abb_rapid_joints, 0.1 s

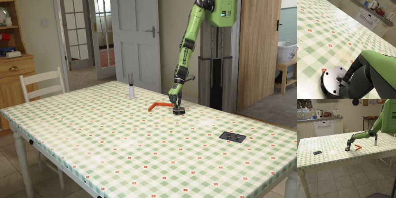R joints 24 23 43 -37 44, 563 -450 43, 7 5 -100, 69 -72 2, 4, tips 16 31 123, 17 55 124, 7 45 63, -10 43 56. Torso joints 844. Base. Camera 2306 -765 686, -95 7 -32, 10 99 -5
MoveAbsJ [23.9,23.4,43.4,-36.6,44.2], vmax, fine, tool0;
g_MoveTo 4.3;
Set_thumb [15.9,30.9,123.2];
Set_index [17.2,55.4,124.1];
Set_middle [6.6,44.9,62.9];
Set_ring [-10.0,42.9,55.5];
Set_torso [843.8];
Set_base [0.0,0.0,0.0];

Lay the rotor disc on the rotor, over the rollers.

MoveAbsJ [23.7,23.5,44.0,-37.0,44.3], vmax, fine, tool0;
g_MoveTo 4.0;
Set_thumb [15.8,31.3,123.1];
Set_index [17.1,55.6,124.1];
Set_ring [-10.0,42.7,55.6];
